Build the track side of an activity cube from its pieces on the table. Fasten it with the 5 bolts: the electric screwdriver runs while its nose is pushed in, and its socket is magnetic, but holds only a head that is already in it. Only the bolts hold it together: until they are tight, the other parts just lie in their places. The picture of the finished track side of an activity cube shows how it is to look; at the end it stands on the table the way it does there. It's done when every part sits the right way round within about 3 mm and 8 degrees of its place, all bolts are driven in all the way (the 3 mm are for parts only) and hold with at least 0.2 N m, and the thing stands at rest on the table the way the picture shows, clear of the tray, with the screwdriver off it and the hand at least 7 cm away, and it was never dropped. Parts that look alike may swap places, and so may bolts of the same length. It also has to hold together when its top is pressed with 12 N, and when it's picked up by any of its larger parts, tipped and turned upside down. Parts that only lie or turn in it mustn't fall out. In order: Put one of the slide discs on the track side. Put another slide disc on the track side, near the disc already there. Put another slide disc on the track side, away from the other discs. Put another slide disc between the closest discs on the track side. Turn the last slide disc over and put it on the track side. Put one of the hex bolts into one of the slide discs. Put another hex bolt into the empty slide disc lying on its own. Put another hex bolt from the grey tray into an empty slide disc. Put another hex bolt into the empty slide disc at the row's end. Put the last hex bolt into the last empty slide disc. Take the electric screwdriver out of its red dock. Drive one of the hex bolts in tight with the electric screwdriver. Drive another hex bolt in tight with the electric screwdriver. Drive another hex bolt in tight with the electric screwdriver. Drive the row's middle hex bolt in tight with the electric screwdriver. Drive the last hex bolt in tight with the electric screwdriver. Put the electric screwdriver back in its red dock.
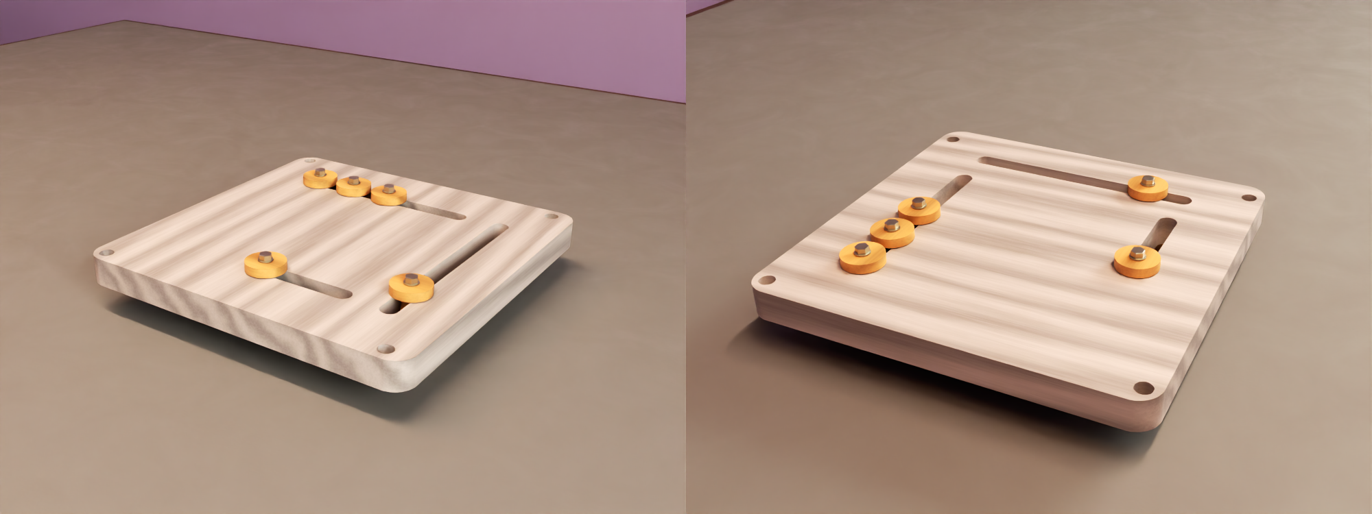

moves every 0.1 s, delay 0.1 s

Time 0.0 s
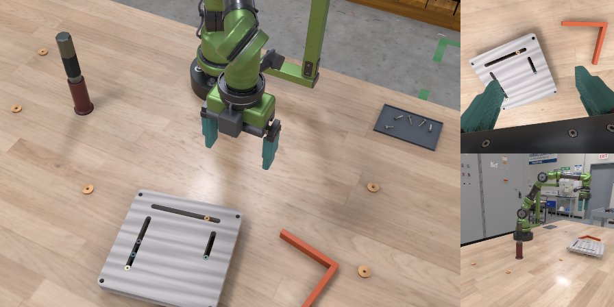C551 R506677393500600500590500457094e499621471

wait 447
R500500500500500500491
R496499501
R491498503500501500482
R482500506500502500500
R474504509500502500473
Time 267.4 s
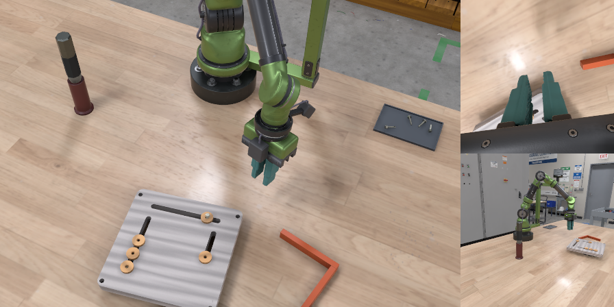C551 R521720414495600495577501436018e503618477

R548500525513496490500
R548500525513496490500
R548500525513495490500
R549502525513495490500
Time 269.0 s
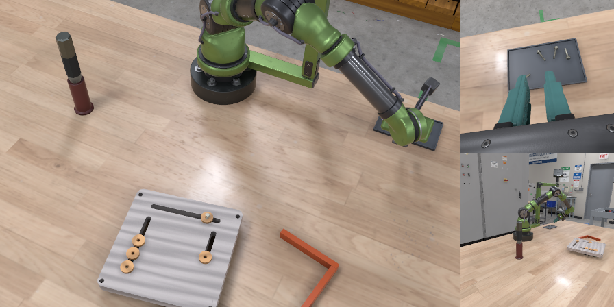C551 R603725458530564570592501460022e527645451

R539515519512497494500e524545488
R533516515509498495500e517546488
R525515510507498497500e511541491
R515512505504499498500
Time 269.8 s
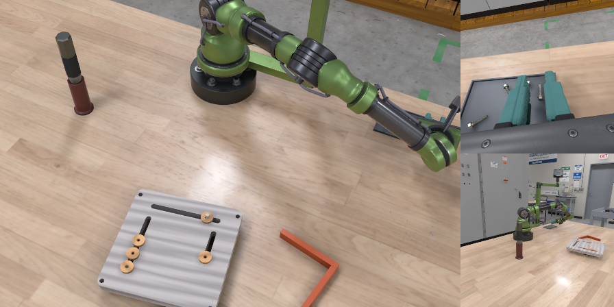C551 R622734467530547583594501465022e540672445

hold
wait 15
R500500500500500500493
R500502500
R500503500
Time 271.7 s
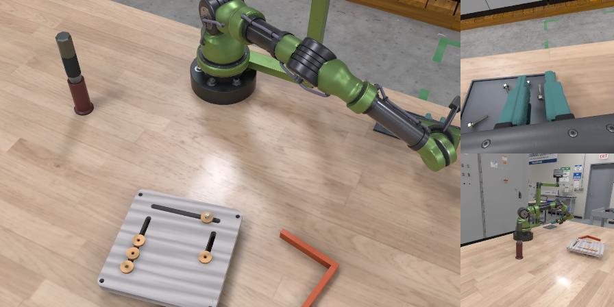C551 R622734467531547583594500465022e540672445

R500506500500501500500
R499507500
R499508500
R500508499
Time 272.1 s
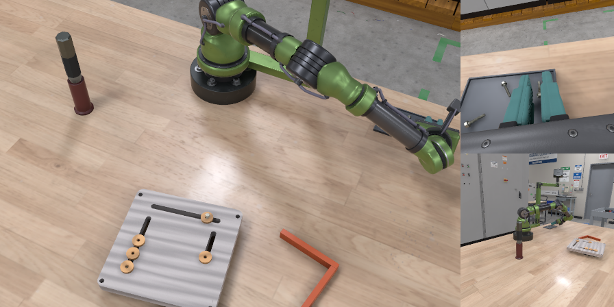C551 R621737467531547583593500464015e540673445

R500506499
R500503500
R500501500
R500501500500500500485
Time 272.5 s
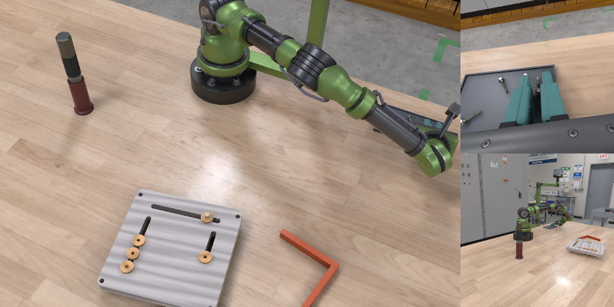C551 R622739467531547583593500464015e540675445

hold
hold
hold
hold
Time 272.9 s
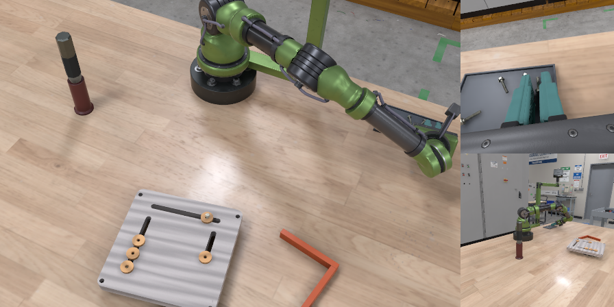C551 R621739467531547583593500464009e540675445

hold
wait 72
R500498500
R499495499
R496490496499501501500
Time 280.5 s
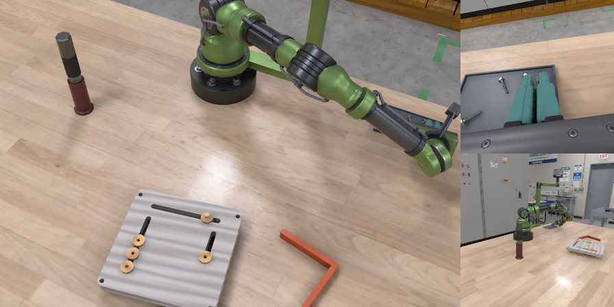C551 R621739467531547583593500464008e540675445

R489486492497501501500
R481482487494500502500
R472479481492500503500
R465479476490500504500
